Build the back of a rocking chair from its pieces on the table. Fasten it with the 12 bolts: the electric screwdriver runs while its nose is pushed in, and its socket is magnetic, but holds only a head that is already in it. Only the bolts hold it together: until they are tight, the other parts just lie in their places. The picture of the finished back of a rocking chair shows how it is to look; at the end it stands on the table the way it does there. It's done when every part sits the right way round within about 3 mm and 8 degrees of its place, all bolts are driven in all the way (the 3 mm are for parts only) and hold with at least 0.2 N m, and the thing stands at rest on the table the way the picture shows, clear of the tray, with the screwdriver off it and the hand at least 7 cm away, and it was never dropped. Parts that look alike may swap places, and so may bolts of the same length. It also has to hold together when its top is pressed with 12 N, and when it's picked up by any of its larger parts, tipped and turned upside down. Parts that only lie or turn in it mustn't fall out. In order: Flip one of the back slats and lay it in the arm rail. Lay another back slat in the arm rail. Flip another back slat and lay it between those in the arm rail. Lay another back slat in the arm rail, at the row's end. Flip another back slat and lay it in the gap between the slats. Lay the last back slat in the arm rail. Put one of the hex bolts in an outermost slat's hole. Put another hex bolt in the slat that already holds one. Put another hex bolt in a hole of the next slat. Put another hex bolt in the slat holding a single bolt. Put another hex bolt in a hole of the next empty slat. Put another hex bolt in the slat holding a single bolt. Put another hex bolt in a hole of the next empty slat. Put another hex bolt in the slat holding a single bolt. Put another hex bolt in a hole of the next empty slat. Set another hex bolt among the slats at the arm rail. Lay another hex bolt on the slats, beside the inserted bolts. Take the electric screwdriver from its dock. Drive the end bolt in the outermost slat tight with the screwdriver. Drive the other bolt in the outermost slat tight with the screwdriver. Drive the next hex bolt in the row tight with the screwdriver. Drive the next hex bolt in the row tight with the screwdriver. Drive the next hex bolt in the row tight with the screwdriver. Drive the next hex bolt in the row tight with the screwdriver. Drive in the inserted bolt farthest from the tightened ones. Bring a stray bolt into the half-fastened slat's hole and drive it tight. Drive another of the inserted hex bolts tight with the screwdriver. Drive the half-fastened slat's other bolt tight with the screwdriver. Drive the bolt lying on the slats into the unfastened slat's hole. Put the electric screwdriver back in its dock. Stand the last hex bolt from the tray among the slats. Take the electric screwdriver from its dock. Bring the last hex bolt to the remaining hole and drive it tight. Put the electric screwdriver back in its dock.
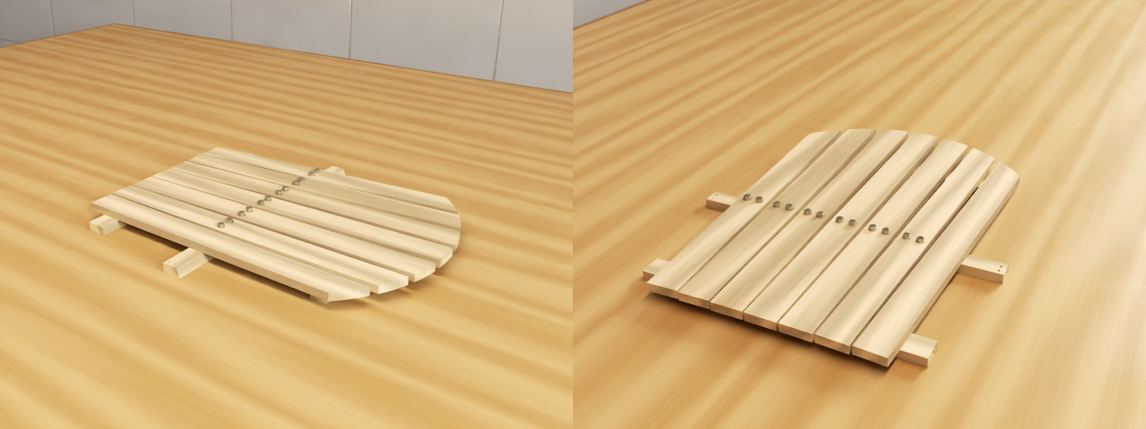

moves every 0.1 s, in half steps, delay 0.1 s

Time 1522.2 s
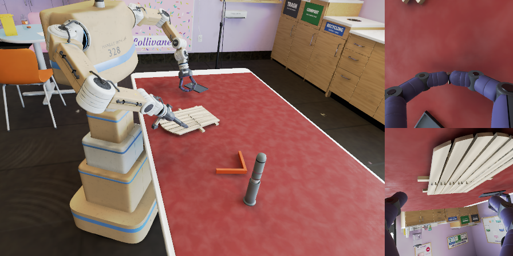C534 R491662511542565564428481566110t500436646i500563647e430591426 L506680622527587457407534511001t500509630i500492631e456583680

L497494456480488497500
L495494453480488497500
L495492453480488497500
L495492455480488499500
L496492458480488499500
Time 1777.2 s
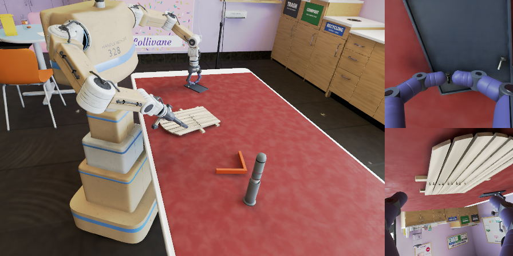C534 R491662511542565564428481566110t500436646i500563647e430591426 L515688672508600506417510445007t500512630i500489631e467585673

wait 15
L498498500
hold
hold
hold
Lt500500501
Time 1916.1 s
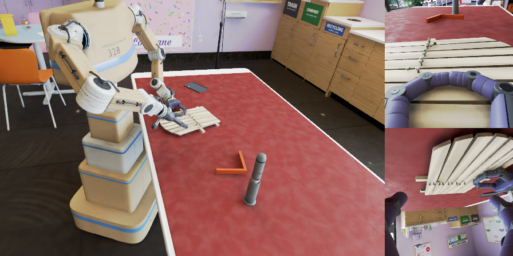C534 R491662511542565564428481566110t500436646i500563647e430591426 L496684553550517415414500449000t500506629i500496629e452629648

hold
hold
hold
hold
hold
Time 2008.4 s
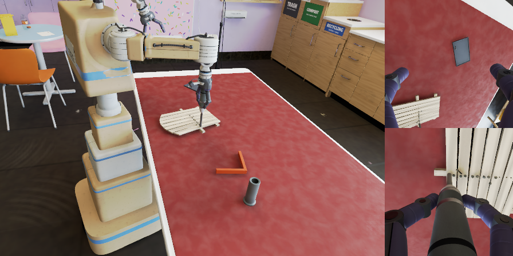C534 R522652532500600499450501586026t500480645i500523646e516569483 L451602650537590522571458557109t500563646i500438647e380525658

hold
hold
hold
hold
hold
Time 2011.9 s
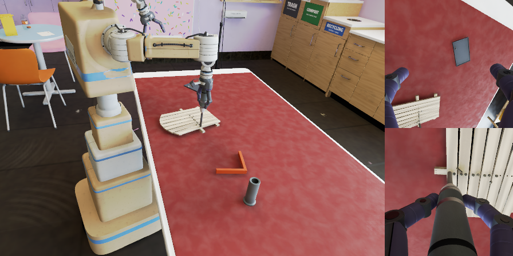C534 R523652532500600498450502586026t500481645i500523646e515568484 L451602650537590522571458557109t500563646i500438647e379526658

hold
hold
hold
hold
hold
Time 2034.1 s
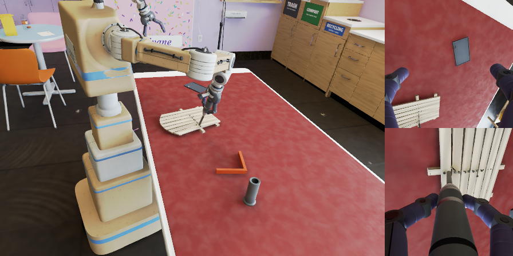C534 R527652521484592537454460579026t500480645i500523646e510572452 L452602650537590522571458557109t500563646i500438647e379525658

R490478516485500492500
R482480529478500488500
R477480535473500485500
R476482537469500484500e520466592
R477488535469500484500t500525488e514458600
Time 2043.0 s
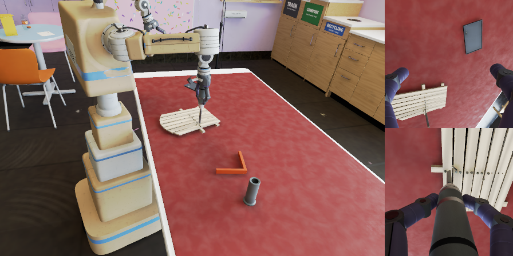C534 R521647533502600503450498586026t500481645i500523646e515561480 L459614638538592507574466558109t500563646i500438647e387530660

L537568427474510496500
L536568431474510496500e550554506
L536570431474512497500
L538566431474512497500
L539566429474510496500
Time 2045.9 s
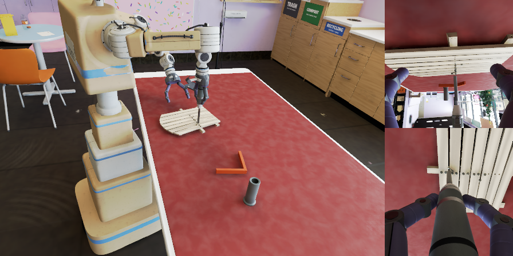C534 R519648535502600503450498586026t500481645i500523646e515560483 L491670581533571437589499546109t500563646i500438647e425587645

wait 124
R496496499
R496500499
R497504497e499494506
R499504498
R499502498
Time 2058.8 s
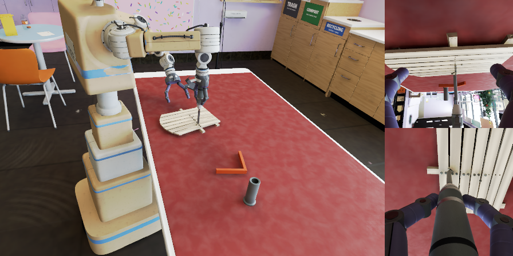C534 R519649534502600503450498586026t500481645i500523646e515560483 L491670581533571437589499546109t500563646i500438647e425587645

Re499496504
hold
hold
hold
hold
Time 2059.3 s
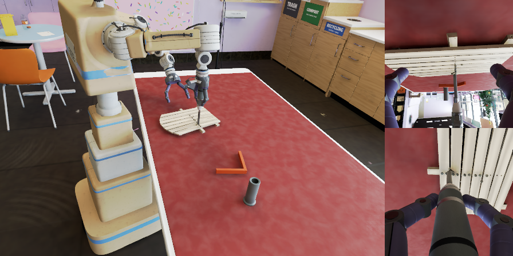C534 R519650534502600503450498586026t500481645i500523646e515559483 L491670581533571437589499546109t500563646i500438647e425588645

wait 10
R496496499
R494496499
R492496500
R492496500
R490496499
R490496499
R490496499
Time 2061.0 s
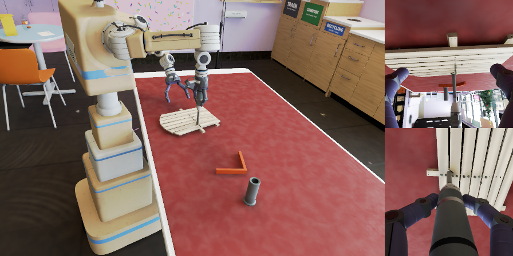C534 R518650534502600503450498586026t500481645i500523646e515559483 L491670581533571437589499546109t500563646i500438647e425588645

R489496501
R487496501
R487496501
R489496501
R491496504
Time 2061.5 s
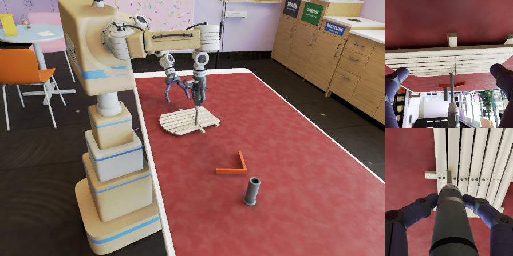C534 R516650534502600503450498586026t500481645i500523646e515559483 L491670581533571437589499546109t500563646i500438647e425588645

hold
R494496500
hold
hold
R498496501
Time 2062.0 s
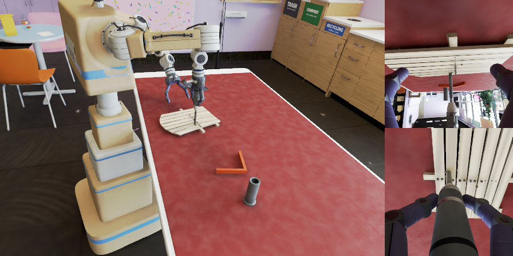C534 R515651534502600503450498586026t500481645i500523646e515559483 L491670581533571437589499546109t500563646i500438647e425588645

hold
hold
hold
hold
hold
hold
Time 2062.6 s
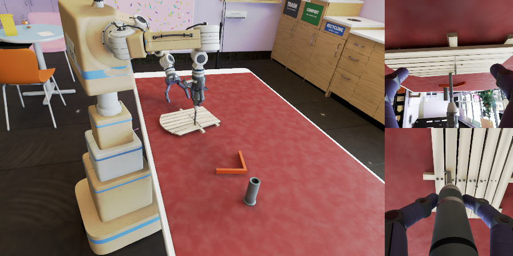C534 R515651535502600503450498586026t500481645i500523646e515559484 L491670581533571437589499546109t500563646i500438647e425588645

hold
hold
hold
hold
hold
hold
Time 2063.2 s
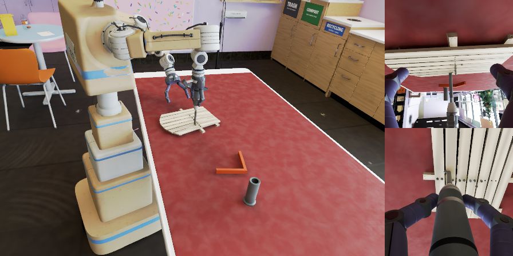C534 R515651535502600503450498586026t500481645i500523646e515559484 L491670581533571437589499546109t500563646i500438647e425588645

hold
hold
hold
hold
hold
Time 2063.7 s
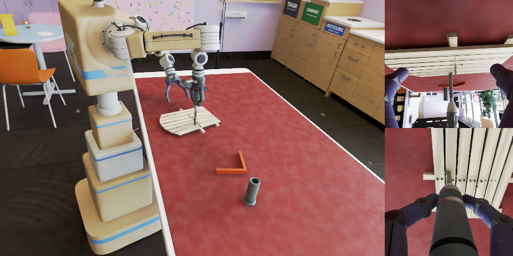C534 R515651535502600503450498586026t500481645i500523646e515559484 L491670581533571437589499546109t500563646i500438647e425588645

hold
hold
hold
hold
hold
hold
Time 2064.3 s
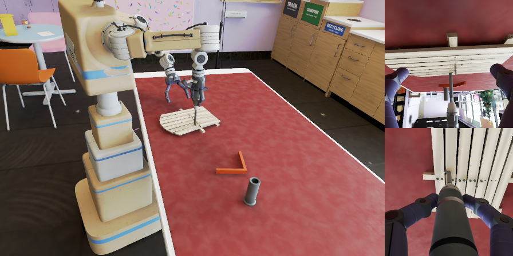C534 R515651535502600503450498586026t500481645i500523646e515559484 L491670581533571437589499546109t500563646i500438647e425588645

hold
hold
hold
hold
hold
hold
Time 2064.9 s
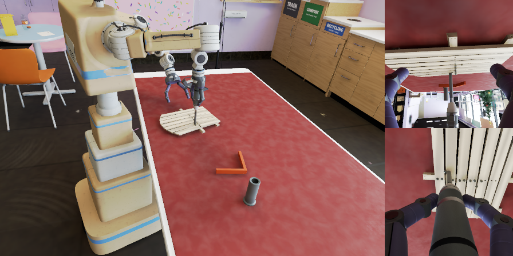C534 R515651535502600503450498586026t500481645i500523646e515559484 L491670581533571437589499546109t500563646i500438647e425588645

hold
hold
hold
hold
hold
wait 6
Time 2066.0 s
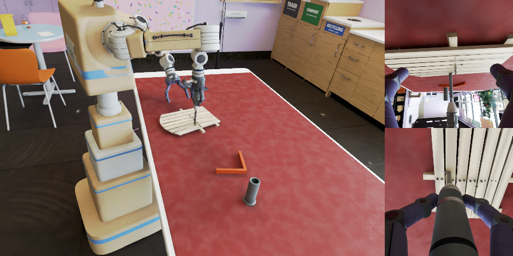C534 R515651535502600503450498586026t500481645i500523646e515559484 L491670581533571437589499546109t500563646i500438647e425588645

hold
hold
hold
hold
hold
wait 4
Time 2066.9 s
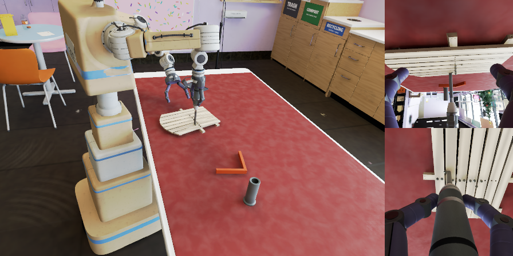C534 R515651535502600503450498586026t500481645i500523646e515559484 L491670581533571437589499546109t500563646i500438647e425588645

hold
hold
hold
hold
hold
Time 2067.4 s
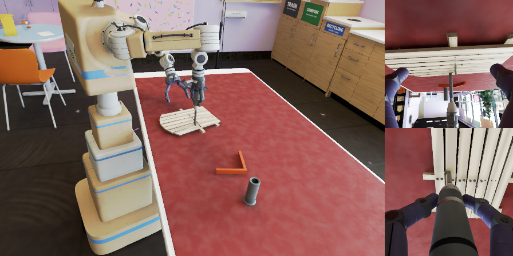C534 R515651535502600503450498586026t500481645i500523646e515559484 L491670581533571437589499546109t500563646i500438647e425588645

hold
hold
hold
hold
hold
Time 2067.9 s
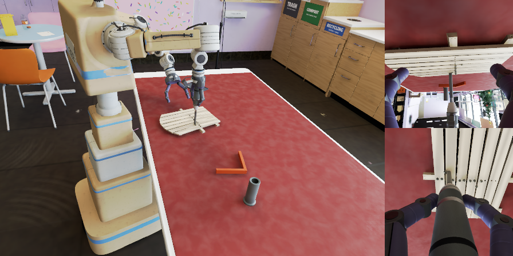C534 R515651535502600503450498586026t500481645i500523646e515559484 L491670581533571437589499546109t500563646i500438647e425588645

hold
hold
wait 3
R496492499
R498486500
R501480502
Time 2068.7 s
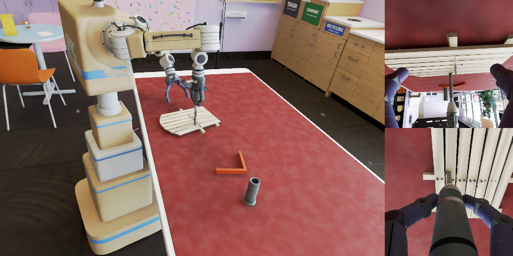C534 R515650535502600503450498586026t500481645i500523646e515559484 L491670581533571437589499546109t500563646i500438647e425588645

R507480506
R513486507
R515490508502500500500
R511492507
R507494506
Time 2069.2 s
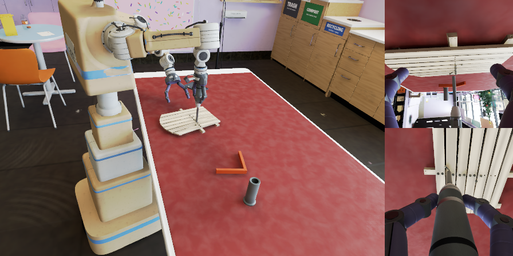C534 R518648536502600504449498586026t500481645i500523646e515557484 L491670581533571437589499546109t500563646i500438647e425588645

hold
hold
R498494500
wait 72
R496496499
R496502499
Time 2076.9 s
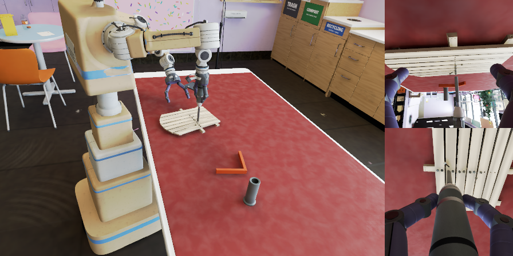C534 R519647537502600504450497586026t500481645i500523646e515557484 L491670581533571437589499546109t500563646i500438647e425588645

R496508499
R496510499
R496508499
R496506499
R496506499
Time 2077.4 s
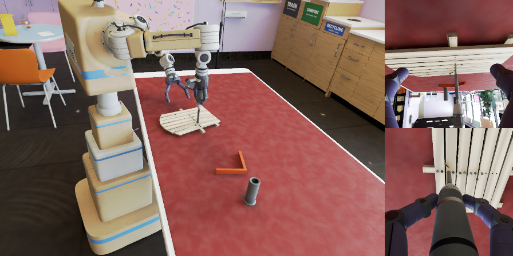C534 R519650537502600504450497586026t500481645i500523646e515559485 L491670581533571437589499546109t500563646i500438647e425588645

R496506499
R496506499
R496506499i500461480
R496506499
R496508499
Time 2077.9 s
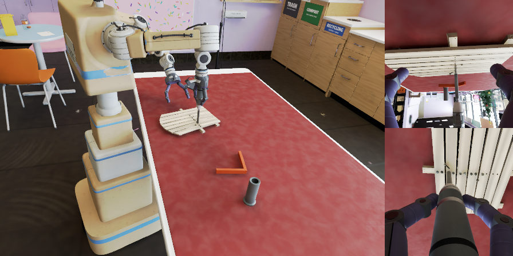C534 R519651537502600504450498586026t500481645i500523646e515560485 L491670581533571437589499546109t500563646i500438647e425588645

hold
R496506499
R496508499
hold
R496508499
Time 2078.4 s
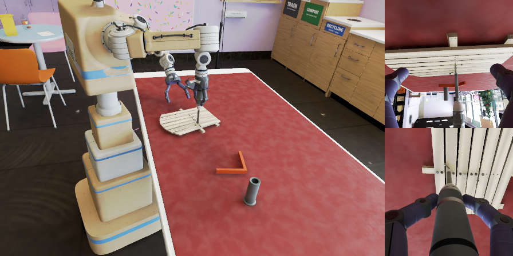C534 R519651537502600504450498586026t500481645i500523646e515560485 L491670581533571437589499546109t500563646i500438647e425588645

hold
R496510499
hold
hold
hold
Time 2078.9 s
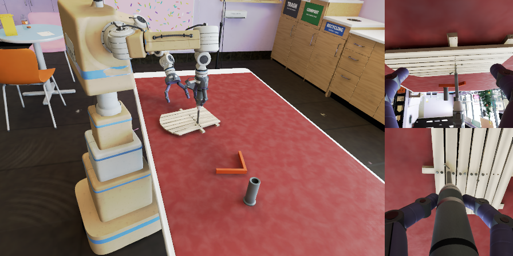C534 R519652537502600504450498586026t500481645i500523646e515560485 L491670581533571437589499546109t500563646i500438647e425588645

hold
hold
hold
R497508497
hold
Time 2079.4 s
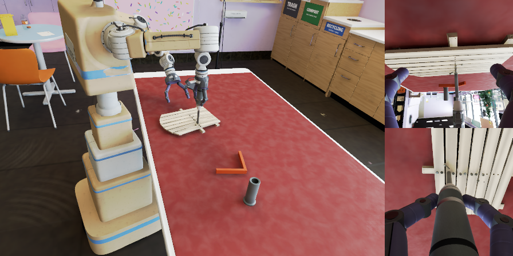C534 R519652537502600504450498586026t500481645i500523646e515560485 L491670581533571437589499546109t500563646i500438647e425588645

R496510499
hold
hold
hold
hold
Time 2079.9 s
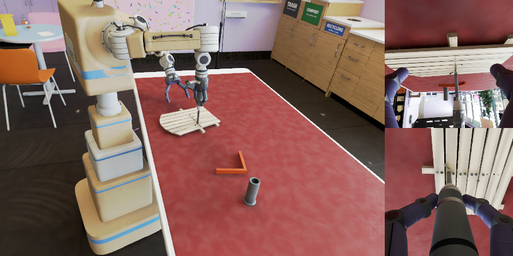C534 R519652537502600504450498586026t500481645i500523646e515561485 L491670581533571437589499546109t500563646i500438647e425588645

hold
hold
R497510497
hold
hold
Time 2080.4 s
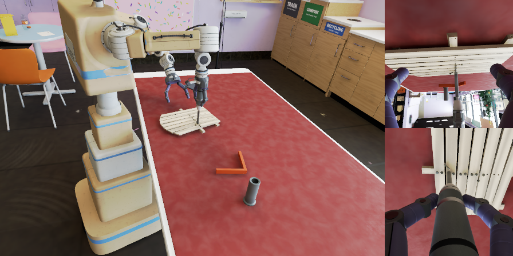C534 R519652537502600504450498586026t500481645i500523646e515561485 L491670581533571437589499546109t500563646i500438647e425588645

hold
hold
hold
R496510499
hold
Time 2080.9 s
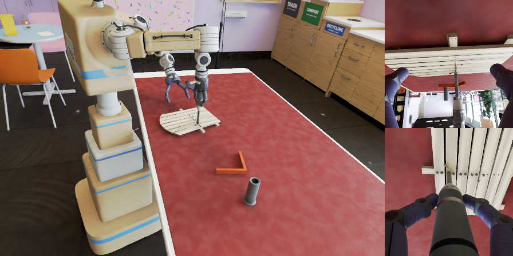C534 R519652537502600504450497586026t500481645i500523646e515561485 L491670581533571437589499546109t500563646i500438647e425588645

hold
hold
hold
Re501600488
hold
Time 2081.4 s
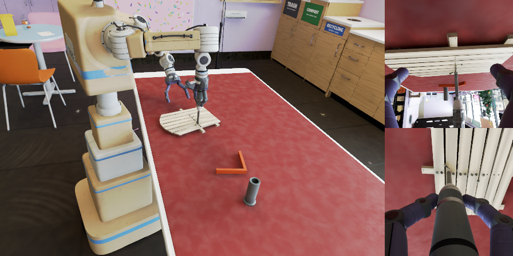C534 R519652537502600504449498586026t500481645i500523646e515561485 L491670581533571437589499546109t500563646i500438647e425588645

hold
Ri500462480
hold
hold
hold
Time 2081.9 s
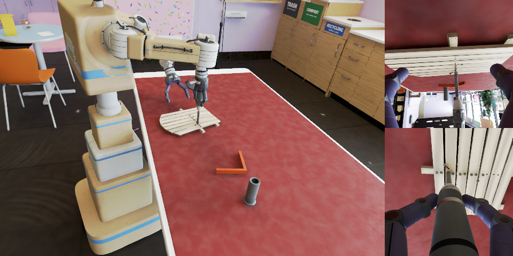C534 R519652537502600504450497586025t500480645i500522646e515573483 L491670581533571437589499546109t500563646i500438647e425588645

hold
hold
hold
hold
hold
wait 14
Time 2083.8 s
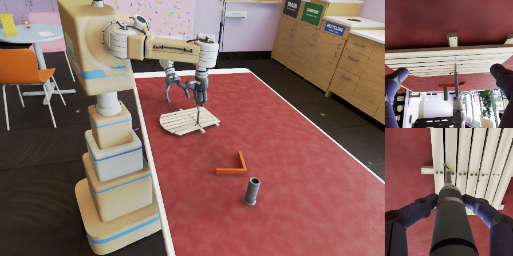C534 R519652537502600504450497586025t500480645i500522646e515573483 L491670581533571437589499546109t500563646i500438647e425588645

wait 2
R497508497
R497502497
R497498495e500492500
R501498490505500503500
R504500483511500507500e501494463
R508502475516500510500e499494446
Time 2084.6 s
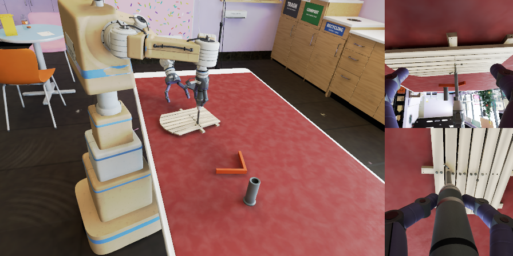C534 R519652536501600506450495586026t500480645i500522646e515571481 L491670581533570437589499546109t500563646i500438647e425587645

R511504472518500511500e497494439
R511506472520500511500
R511508474519498513500
R513508474519500513500t500525489
R513510474519500513500
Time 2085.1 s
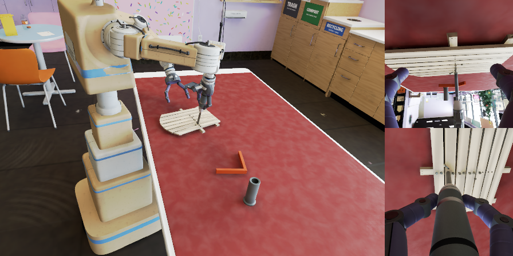C534 R522652531491597522451476584026t500480645i500522646e514571466 L491670581533571437589499546109t500563646i500438647e425587645

R511510474520500511500
R508510475518500511500
R504504484511500507500
R499496496
R496490501
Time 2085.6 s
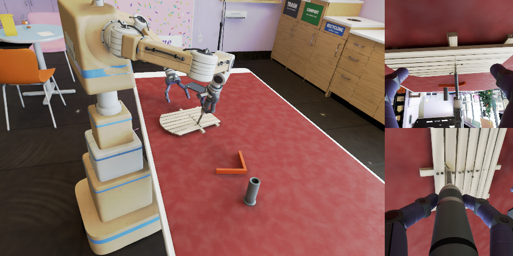C534 R526654525482591538454458578026t500480645i500523646e511574455 L491670580533571437589499546109t500563646i500438647e425587645

R495486503
R496480501
R494474500
R489474510493500494500
R484478523484500490500
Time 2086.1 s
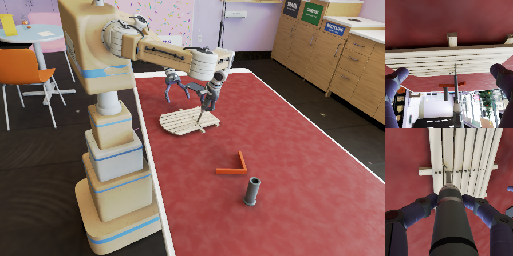C534 R525651525482591537454459579026t500480645i500522646e511572454 L491670581533571437589499546109t500563646i500438647e425587645

R479480536474500487500
R473482543471500484500e523466588
R470486544470500482500e518458601
R473488543471500482500e508460607
R477490535477500486500
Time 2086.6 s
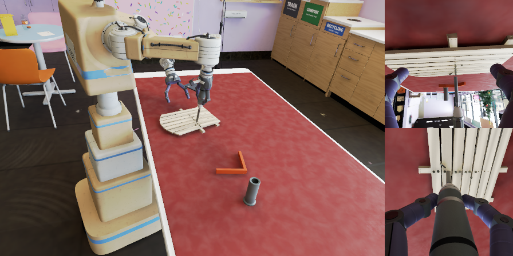C534 R520647535495599514450485585026t500480645i500522646e515566471 L491671581533571437589499546109t500563646i500438647e425588645

R481494524482500489500e496476573
R489494512
hold
hold
hold
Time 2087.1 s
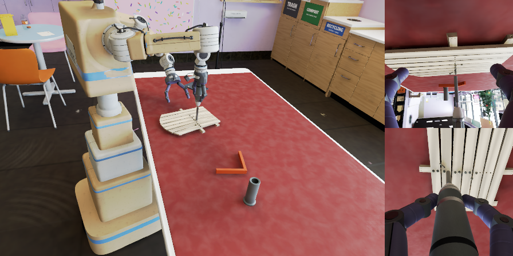C534 R517647539502600504450497586026t500480645i500522646e515561486 L491670581533571437589499546109t500563646i500438647e425588646

hold
hold
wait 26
R498502500
R498508501
R496510501
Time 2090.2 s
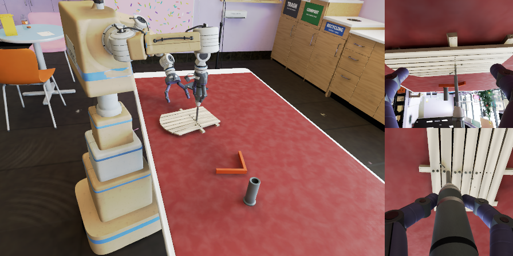C534 R517648539501600504450497586026t500480645i500522646e515561486 L491670581533571437589499546109t500563646i500438647e425588646

R496508499
R498508500
R496510499
hold
R497506497
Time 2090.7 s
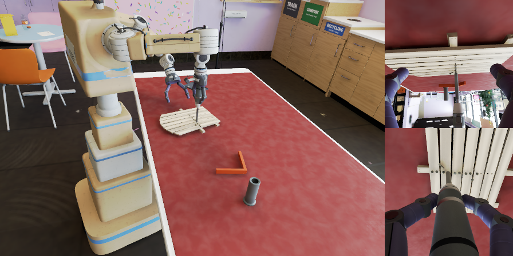C534 R517650539502600504450497586026t500480645i500522646e515563486 L491670581533571437589499546109t500563646i500438647e425588646

R499506498
R499506498
R496506499
R496508499
hold
